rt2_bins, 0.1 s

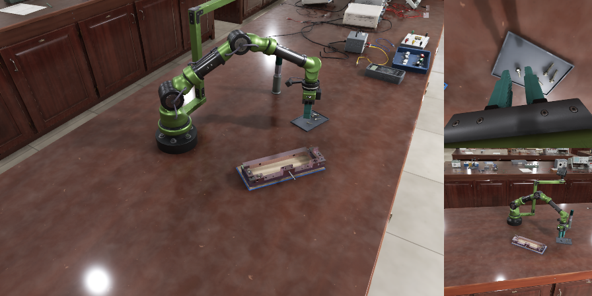R 407 383 814, 5 1 -100, -29 96 0, 25. Camera 727 -774 1572, -42 65 -63, 85 53 -2

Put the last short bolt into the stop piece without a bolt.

0 128 128 128 128 128 128 188
